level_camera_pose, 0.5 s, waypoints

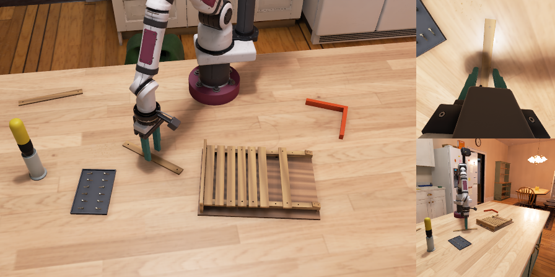R -157 965 835, 0 100 0, 54 0 84, 34. Camera 995, 0 74 68, 100 0 0
R461741459500600500554500584034

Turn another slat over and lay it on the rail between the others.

R461745459
